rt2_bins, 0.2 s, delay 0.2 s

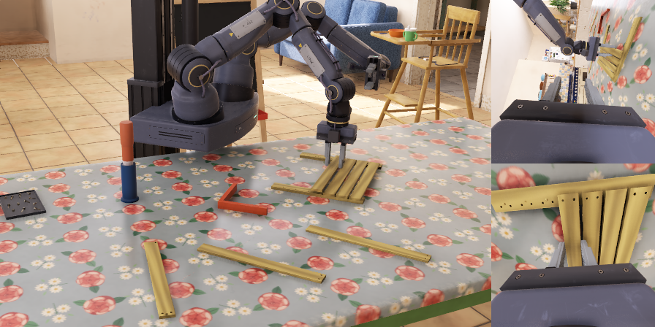R 485 -92 788, 0 0 -100, 100 -3 0, 30. L 521 226 981, 0 -100 0, -1 0 -100, 46. Base. Camera 802 -1833 1446, -30 88 -36, 94 33 2

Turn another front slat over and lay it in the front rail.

0 128 128 128 128 128 128 151 128 128 128 128 128 128 149 128 128 128
